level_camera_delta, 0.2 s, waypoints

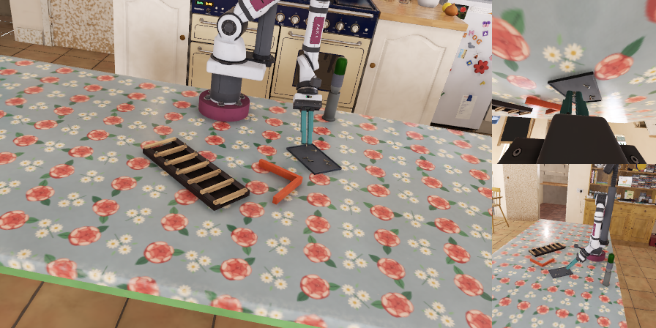R 254 608 1188, 5 75 -66, 100 -4 3, 6. Camera 644, 6 51 86, 99 -12 0

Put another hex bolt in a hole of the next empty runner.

R489493484495526487499
